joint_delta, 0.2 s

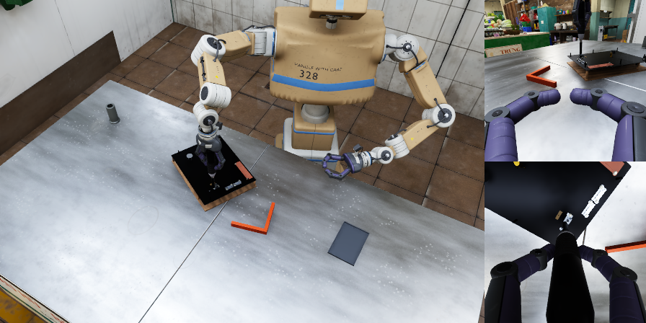R joints 120 33 -129 64 -78 30 50, 483 -401 179, 1 1 -100, 40 92 2, 22, tips 0 -18 145, 0 21 146. L joints 41 39 -78 98 4 15 136, 413 6 110, 34 -94 -3, -94 -34 0, 9, tips 0 13 130, 0 -13 131. Torso joints 439. Base. Camera 1417 -209 1270, -66 -6 -75, -8 100 0

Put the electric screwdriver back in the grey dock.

R499501502502501498502485t500528485i500459477 L500500500500500500500501t500500500i500500500
